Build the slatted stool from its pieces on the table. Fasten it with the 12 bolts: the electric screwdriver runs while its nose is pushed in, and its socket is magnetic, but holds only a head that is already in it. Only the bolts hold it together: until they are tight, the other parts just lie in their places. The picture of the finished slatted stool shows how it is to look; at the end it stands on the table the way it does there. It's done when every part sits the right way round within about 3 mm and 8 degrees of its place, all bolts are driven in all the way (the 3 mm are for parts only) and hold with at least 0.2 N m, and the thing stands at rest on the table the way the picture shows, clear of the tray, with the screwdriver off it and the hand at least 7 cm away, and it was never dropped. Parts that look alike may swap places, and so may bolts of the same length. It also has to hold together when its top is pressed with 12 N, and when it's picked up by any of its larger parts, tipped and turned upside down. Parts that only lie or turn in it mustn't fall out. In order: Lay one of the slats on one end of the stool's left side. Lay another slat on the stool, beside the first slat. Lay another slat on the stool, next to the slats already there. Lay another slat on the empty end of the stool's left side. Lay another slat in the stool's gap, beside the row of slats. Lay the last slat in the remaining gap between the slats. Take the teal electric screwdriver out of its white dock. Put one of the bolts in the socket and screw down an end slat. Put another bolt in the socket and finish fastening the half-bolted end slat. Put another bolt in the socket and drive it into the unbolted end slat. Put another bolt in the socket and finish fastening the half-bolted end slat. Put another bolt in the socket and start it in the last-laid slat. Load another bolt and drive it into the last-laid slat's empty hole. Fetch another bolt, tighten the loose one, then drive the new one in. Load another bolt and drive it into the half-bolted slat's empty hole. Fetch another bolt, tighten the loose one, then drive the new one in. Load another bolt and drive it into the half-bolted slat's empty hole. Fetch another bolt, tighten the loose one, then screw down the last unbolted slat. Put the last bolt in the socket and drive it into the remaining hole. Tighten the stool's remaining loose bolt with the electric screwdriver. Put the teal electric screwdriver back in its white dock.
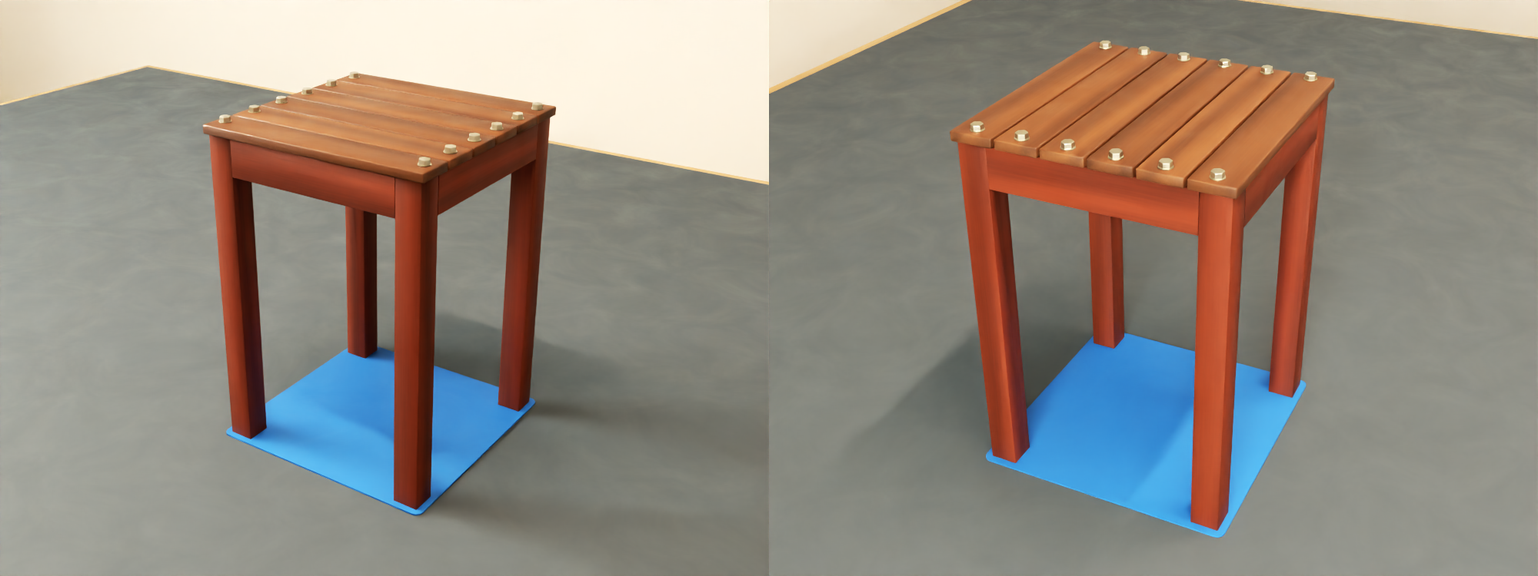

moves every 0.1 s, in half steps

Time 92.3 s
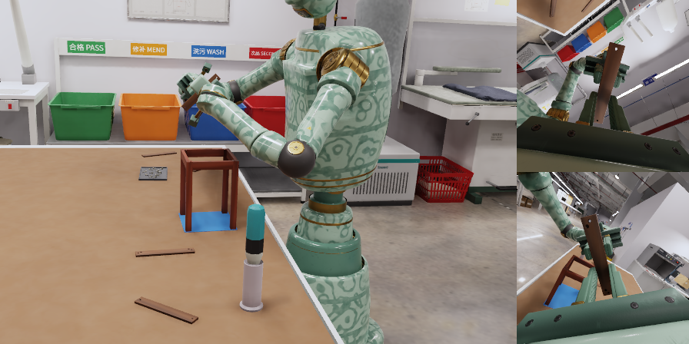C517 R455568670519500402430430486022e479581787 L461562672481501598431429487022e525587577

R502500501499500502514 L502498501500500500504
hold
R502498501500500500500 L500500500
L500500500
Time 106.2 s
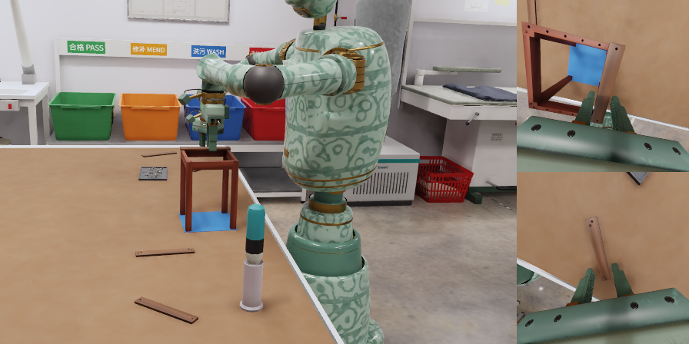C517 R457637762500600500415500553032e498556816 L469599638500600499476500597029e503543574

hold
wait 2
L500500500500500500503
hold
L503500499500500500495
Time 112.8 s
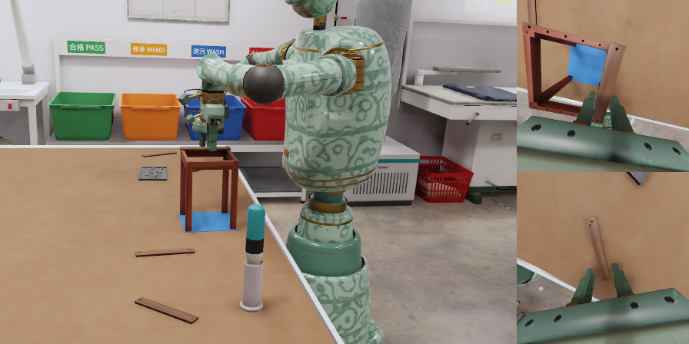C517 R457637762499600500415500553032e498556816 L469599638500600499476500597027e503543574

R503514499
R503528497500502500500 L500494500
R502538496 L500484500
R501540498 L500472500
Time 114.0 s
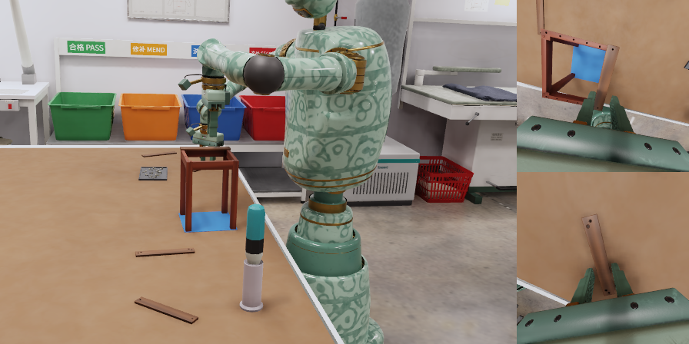C517 R457648761500600500416500554032e496561814 L469589639500600499476500597027e503538574

R500500500500502500496
R500500500500500500500
R500500500500500500497
hold
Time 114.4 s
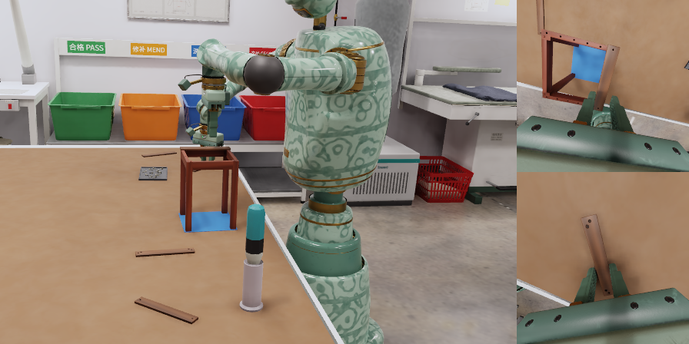C517 R457648761499600500416499554025e496561814 L469589638500600499476500597027e503538574

R502498501500500500497
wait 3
R500500500500500500497
R500500500500500500496
R500498500500500500509
hold
hold
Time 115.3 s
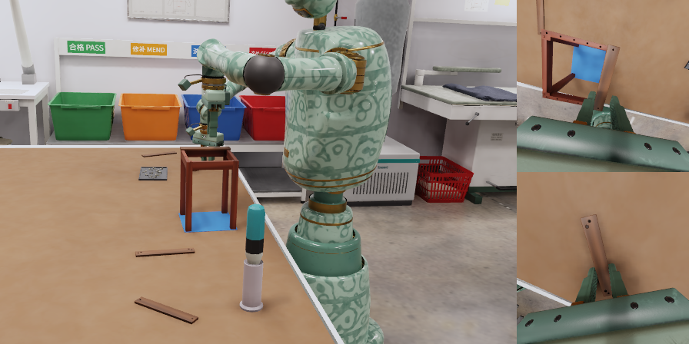C517 R457648762500600500416499554022e496561814 L469589638500600499476500597027e503538574

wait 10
R500498500500500500504
R500492500
R501482498499498502500
R501466487493494501500
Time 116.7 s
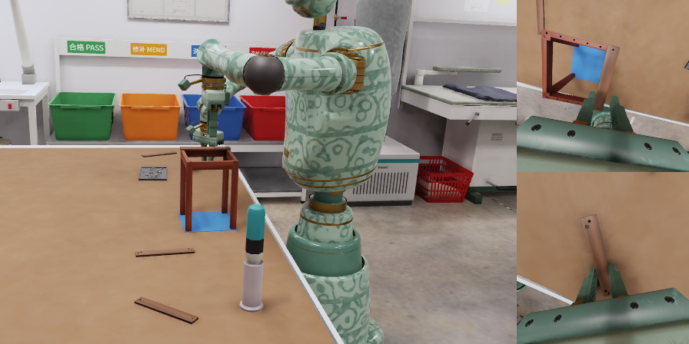C517 R457646761499600500415499553021e496560814 L469589638500600499476500597027e503538574

R499450471487488501500
R498440449477476499500e499474506
R498434429466466498500
R498432414457460499500
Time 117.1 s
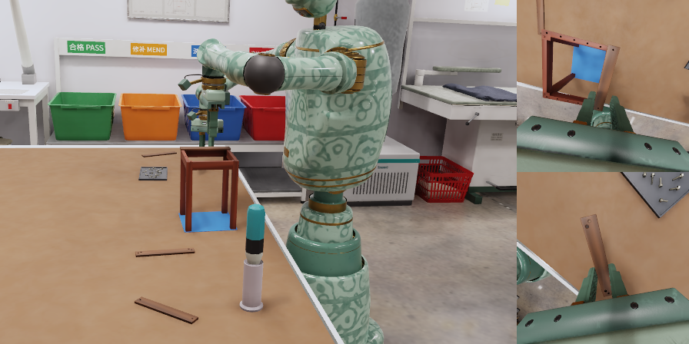C517 R457633750501598481407508536021e496556816 L469589638500600499476500597027e503537574

R501430409454458501500 L501500503502498501503
R500430406451458507500 L499494506510494502500
R499428403450458509500 L497488512521490503505
R500426404449460512500 L495480522538484503500
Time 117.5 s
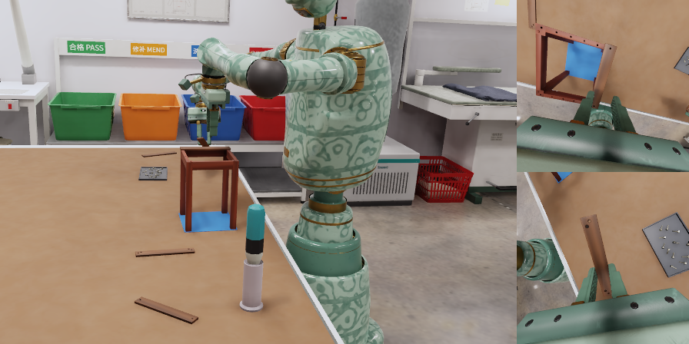C517 R457618730507587451401510502021e495555815 L469587640498600510471490595032e505540573

R500424404450462515500 L492474534552478505500
R500424406448464519500 L491466540562472503500
R497422407447466521500 L491462540567470501500
R496422409446470524500 L491460540569472497500
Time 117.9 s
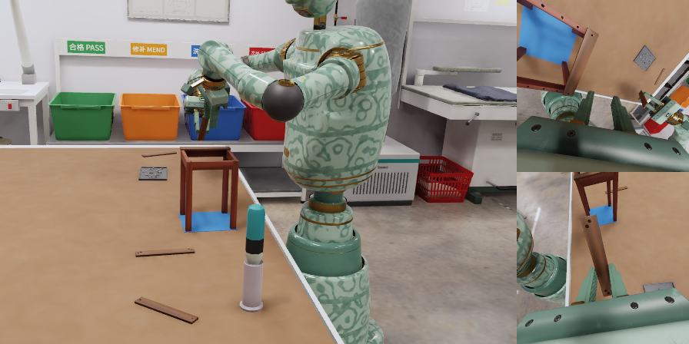C517 R456602711513566426403492476021e491559811 L467581648490586550454451574032e514551566

R499422408447474527500 L491460540570474496500
R501422409446476529500 L491458540571478492500
R501422409445478531500 L492456538572480490500
R498422410446482533500 L489454535573482488500
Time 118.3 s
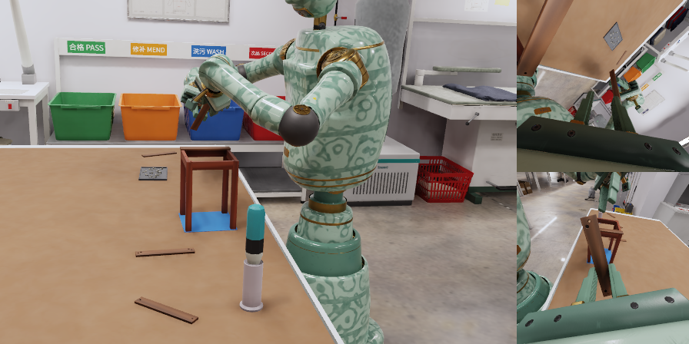C517 R456586692516537409413461469021e486567805 L465572656484553584441427535032e524564564

R498424410446488533500 L490454533572486486500
R498426414447490531500e478558440 L492454529570488485500
R496432424452492529500 L491458526565490487500
R497446442464496523500 L494468519551494489500
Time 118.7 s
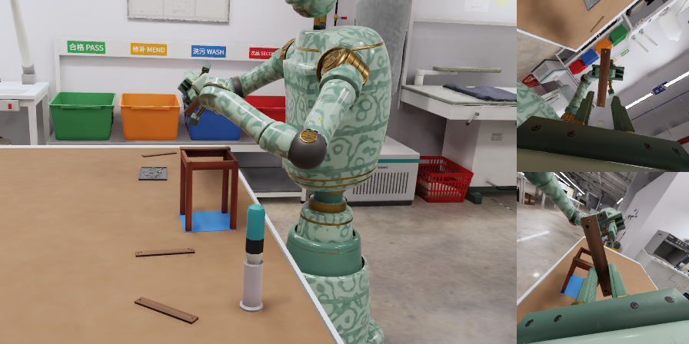C517 R455571675519508402427434481021e481578792 L463563661480511597432427495032e530579568

R499462462474498515500 L496478514536498492500
R499480482485498509500
L500496504507498499500
hold
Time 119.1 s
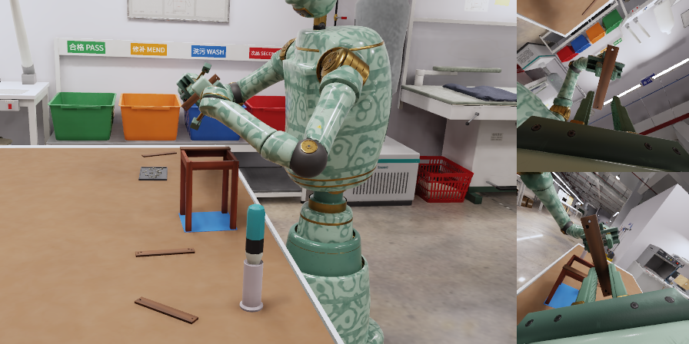C517 R455568671520500402431429486021e480583787 L463562663479500598431430486032e531585572

L502498501
hold
hold
hold
R502498501
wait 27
L500500509
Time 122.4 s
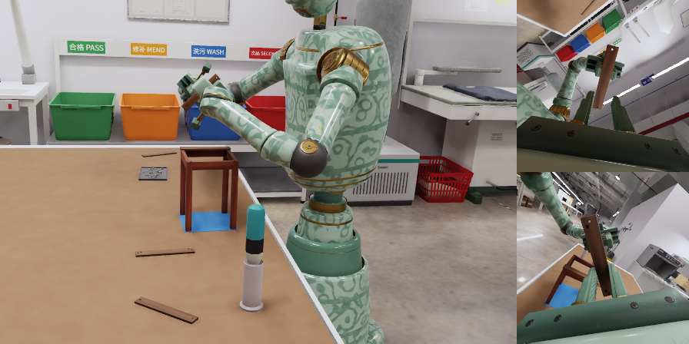C517 R455568671520500402431429486021e480583787 L463561663479500598431430485032e532585572

L498502519499502502500
L495502531
L495502537
L496502535499500502500
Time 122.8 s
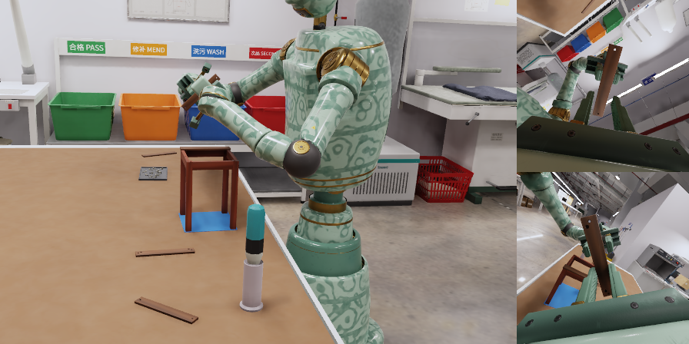C517 R455568671520500402431429486021e480582787 L462562669480500598431429487032e528586575

L496500529
L496500518
L498500510
hold
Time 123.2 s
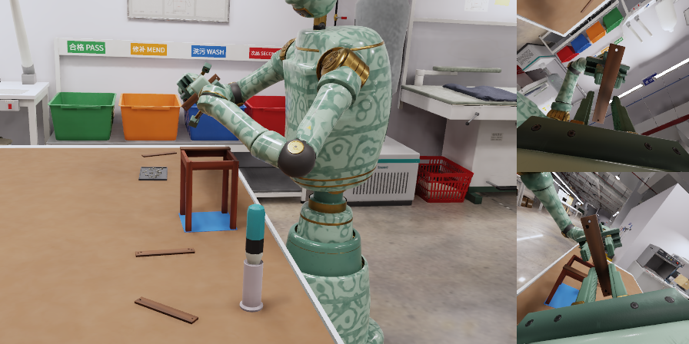C517 R455568671520500402431429486021e480582787 L461562673480501598431428487032e525587577

L499498502
L500500500500500500497
L502500501500500500509
L502500501500500500497
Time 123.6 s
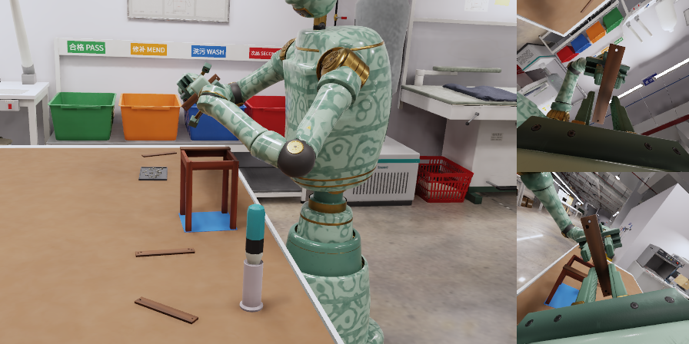C517 R455568671520500402431429486021e480583787 L461562673480501598431428487029e525587577

hold
L500498500500500500497
hold
L502500501500500500497
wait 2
